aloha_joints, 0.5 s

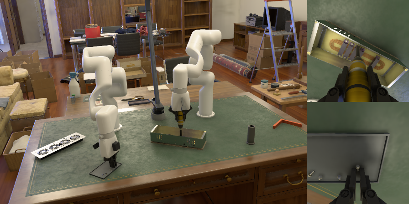R joints -9 18 2 132 9 27 119, 528 -378 29, 7 7 -99, -71 70 0, 7. L joints 30 2 10 124 0 54 34, 413 28 176, 1 -1 -100, -12 -99 1, 32. Camera 1867 -446 856, -91 20 -36, 24 97 -5
[0.525, 0.037, 0.183, 2.156, -0.007, 0.941, 0.596, 0.36, -0.158, 0.322, 0.038, 2.297, 0.156, 0.470, 2.085, 0.08]

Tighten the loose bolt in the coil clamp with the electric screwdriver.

[0.525, 0.040, 0.182, 2.167, -0.005, 0.928, 0.593, 0.00, -0.161, 0.329, 0.041, 2.299, 0.161, 0.461, 2.078, 0.09]
